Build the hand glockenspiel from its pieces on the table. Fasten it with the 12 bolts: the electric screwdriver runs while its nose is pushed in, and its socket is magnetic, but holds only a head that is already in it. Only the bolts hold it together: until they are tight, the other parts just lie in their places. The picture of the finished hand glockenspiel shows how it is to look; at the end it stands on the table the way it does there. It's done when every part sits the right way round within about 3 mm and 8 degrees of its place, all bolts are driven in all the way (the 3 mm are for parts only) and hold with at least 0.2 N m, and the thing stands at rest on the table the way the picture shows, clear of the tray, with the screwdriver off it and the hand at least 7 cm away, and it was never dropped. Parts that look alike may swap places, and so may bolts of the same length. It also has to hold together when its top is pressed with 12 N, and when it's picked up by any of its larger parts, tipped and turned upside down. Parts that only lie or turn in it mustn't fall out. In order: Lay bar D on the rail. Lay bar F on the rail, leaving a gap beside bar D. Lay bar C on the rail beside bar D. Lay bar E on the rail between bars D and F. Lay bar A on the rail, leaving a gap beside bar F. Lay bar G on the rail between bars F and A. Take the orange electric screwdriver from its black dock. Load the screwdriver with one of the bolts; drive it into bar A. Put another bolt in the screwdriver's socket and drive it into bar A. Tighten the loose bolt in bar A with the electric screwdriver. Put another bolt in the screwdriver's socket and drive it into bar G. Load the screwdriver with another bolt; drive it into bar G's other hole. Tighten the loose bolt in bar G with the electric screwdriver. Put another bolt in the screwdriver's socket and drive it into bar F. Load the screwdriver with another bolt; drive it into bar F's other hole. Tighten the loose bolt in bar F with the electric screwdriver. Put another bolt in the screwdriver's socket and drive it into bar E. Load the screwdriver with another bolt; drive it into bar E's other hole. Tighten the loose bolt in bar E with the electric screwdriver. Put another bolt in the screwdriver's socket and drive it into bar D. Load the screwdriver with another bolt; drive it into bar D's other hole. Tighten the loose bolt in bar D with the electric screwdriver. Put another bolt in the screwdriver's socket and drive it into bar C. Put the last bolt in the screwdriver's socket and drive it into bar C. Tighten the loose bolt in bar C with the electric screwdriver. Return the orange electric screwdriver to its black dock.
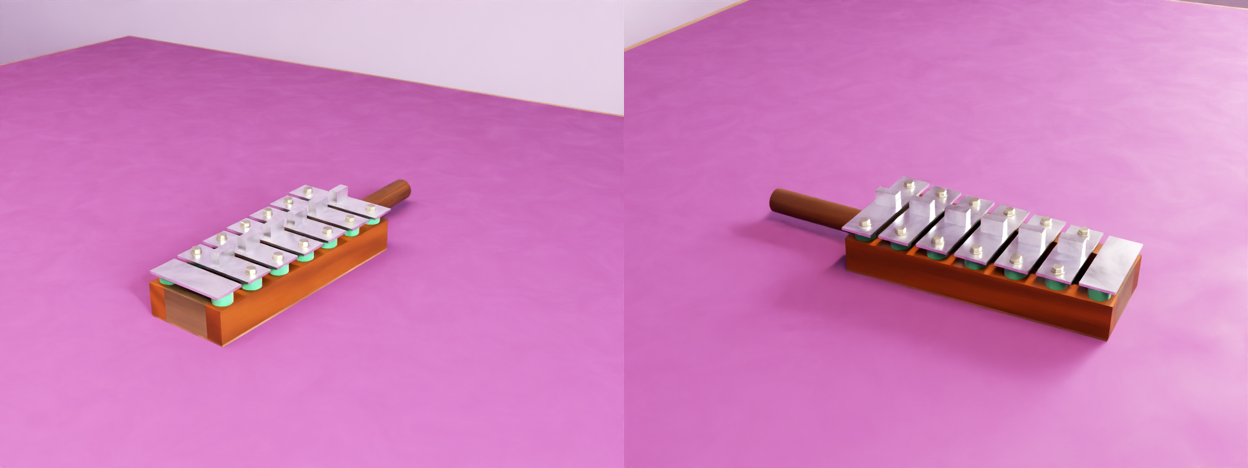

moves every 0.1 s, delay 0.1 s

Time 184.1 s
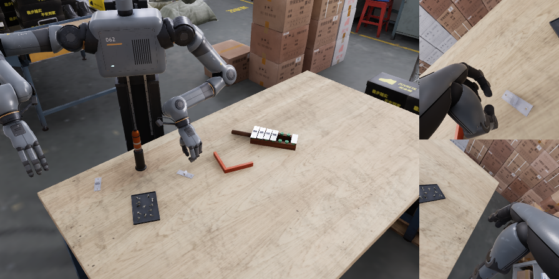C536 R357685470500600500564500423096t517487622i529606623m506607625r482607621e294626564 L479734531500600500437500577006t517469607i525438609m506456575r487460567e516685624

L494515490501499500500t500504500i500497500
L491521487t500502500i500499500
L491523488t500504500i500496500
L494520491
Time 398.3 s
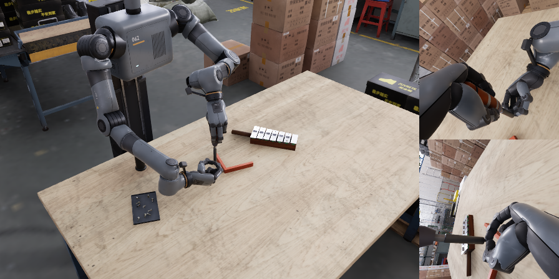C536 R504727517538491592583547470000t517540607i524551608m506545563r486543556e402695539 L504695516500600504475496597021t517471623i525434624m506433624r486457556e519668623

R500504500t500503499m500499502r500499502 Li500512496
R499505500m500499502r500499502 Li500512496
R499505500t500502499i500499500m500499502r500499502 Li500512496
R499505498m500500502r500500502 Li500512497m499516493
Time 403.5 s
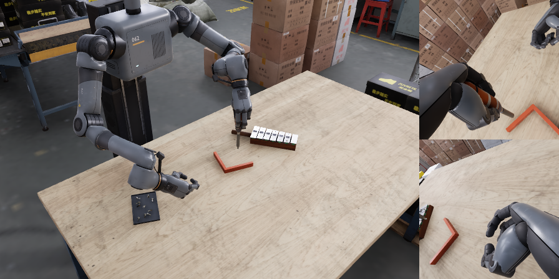C536 R476728489528555578578535447003t517533608i525560608m506544575r487540567e377689528 L532693538501600503481497598021t517471623i525434624m506433624r486457556e527665650

R462502476472497506500 L538502531500502500500i500512497
R463505476471497506500 L538502530500502500500i500512496
R464508477471498506500 L539502530501502500500i500512496
R464511477471498505500 L539503531501503500500i500512496
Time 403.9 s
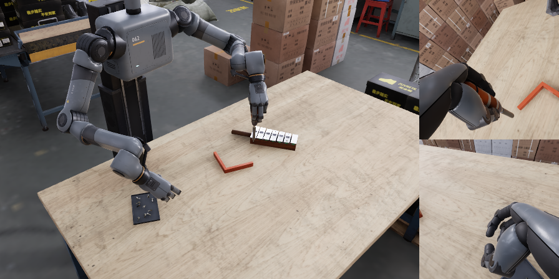C536 R459730477519586548577517439003t517533608i525560608m506544575r487540567e363686531 L549694552500600503485497599021t517471623i525434624m506433624r486457556e528660662

R465513478472497504500 L539502531i500512496
R467513480474497504500 L539502531500502500500i500512496
R471513483478498503500 L540502530500502500500i500512496
R480516488484499502500 L539502530500502500500i500512496
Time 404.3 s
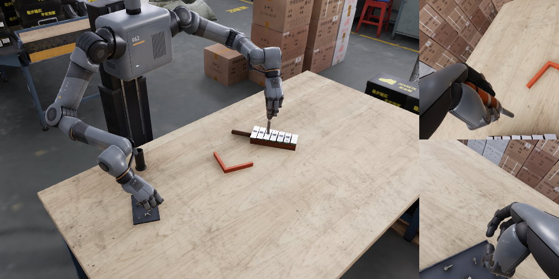C536 R444736467512599510580497440003t517533608i525560609m506544575r487540567e353685538 L566695565500600503489497599021t517471623i525434624m506433624r486457556e528656669

R488519492490499501500 L539502530500502499500i500512496
R495518496495500500500 L537502528500502499500i500512496
R498514499498500500500 L534502525500502500500i500512497
R500507501 L526505520500502500500i500512497
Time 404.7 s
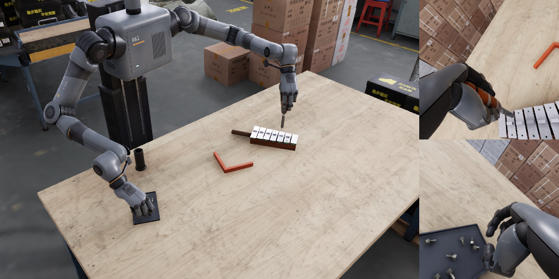C536 R440743463511599497580489441003t517533608i525560609m506544575r487540567e353686541 L583697578501600503492497600021t517471623i525434624m506433624r486457556e529654671

L518509515i500512496
R499500500 L509512508i500512496
R499500500 L503512502i500512496
L500507500i500512496
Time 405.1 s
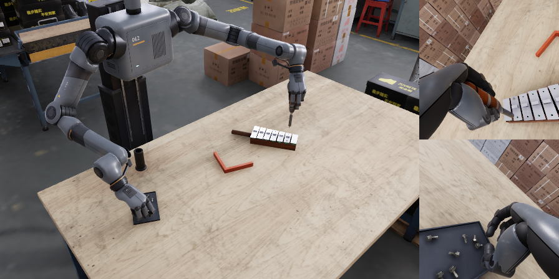C536 R439744463511599497580489442003t517533608i525560609m506544575r487540567e353686541 L590702583501600503493497600021t517471623i525434624m506433624r486457556e529655670

Li500512496
Li500512496
Li500512496
Li500512497
L500499500i500512497
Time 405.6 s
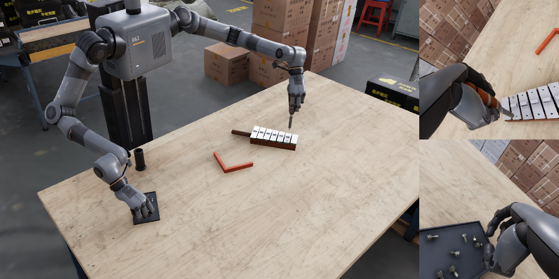C536 R439744463511599497580489441003t517533608i525560609m506544575r487540567e353686541 L590703583501600503493497600021t517471623i525434624m506433624r486457556e529655670

Li500512496
Lt502470488i500512496
Li500512496
Li500512496
Lt504470488i500512496m499517492
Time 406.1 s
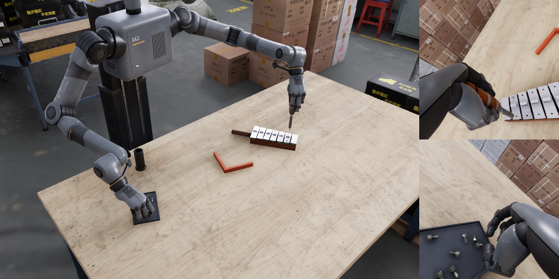C536 R439744463511599497580489441003t517533608i525560609m506544575r487540567e353686541 L590703583501600503493497600021t516471623i525434624m506433624r486457556e529655670

Li500512497m499517492
Li500512497m499517492
Li500512496
Li500512496
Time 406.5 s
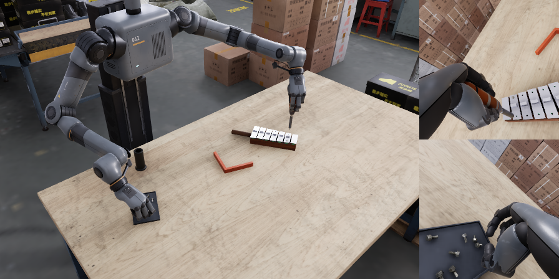C536 R439744463511599497580489441003t517533608i525560609m506544575r487540567e353686541 L590703583501600503493497600021t516471623i525434624m506433623r486457556e529655670

Li500512496
Li500512496
Li500512496
Li500512496
Li500512496
Li500512496
Li500512496
Li500512497
Li500512497
Li500512496
Li500512496
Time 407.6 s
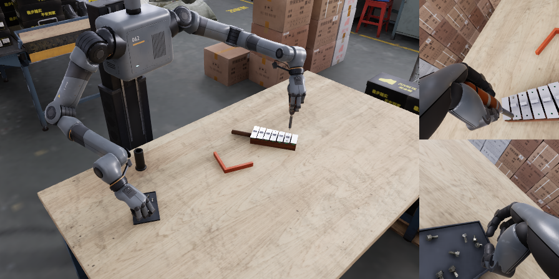C536 R439744463511599497580489441003t517533608i525560609m506544575r487540567e353686541 L590703583501600503493497600021t517471623i525434624m506433623r486457556e529655670

Li500512496
Li500512496
Li500512496
Li500512496
Lt504470488i500512497
Li500512497
Li500512496
Li500512496
Li500512496
Li500512496
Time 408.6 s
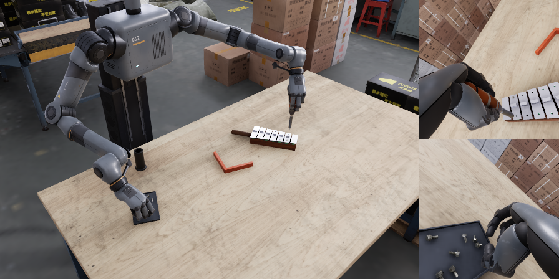C536 R439744463511599497580489441003t517533608i525560609m506544575r487540567e353686541 L590703583501600503493497600021t517471623i525434624m506433623r486457556e529655670

Li500512496
Li500512496
Li500512497m499516493
Li500512497m499516493
Li500512496
Li500512496
L499502499500501501500i500512496
L499504497i500512496
L499505497i500512496
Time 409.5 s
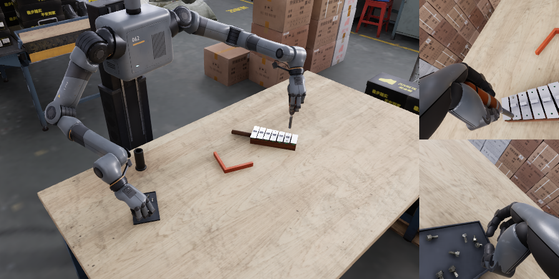C536 R439744463511599497580489441003t517533608i525560609m506544575r487540567e353686541 L590704583500600503494497600021t517471623i525434624m506433623r486457556e529656669

L500506499i500512496
L500507501i500512497
L500506501i500512497
L499504500i500512496
